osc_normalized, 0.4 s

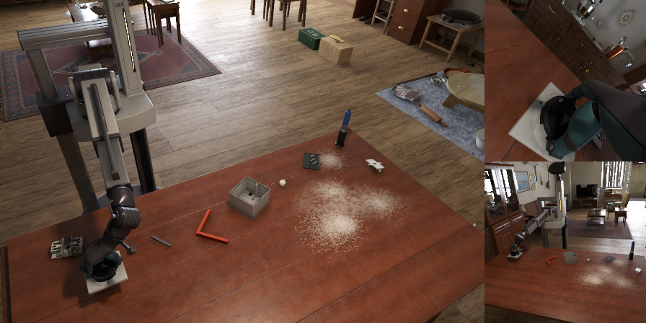R 694 -172 850, -8 0 -100, -1 -100 0, 83, tips 15 -1 123, 23 97 121, 6 96 123, -7 29 64, -17 31 57. Base. Camera 1477 -110 1919, -65 38 -66, 48 88 3

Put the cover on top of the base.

[0.022, 0.495, 0.041, -0.001, 0.008, 0.141, -0.45, 0.000, 0.000, 0.000, 0.000, 0.000, 0.000, 0.000, 0.000, 0.000, 0.000, 0.000, 0.000, 0.000, 0.000, 0.000, 0.000, 0.000, 0.000]
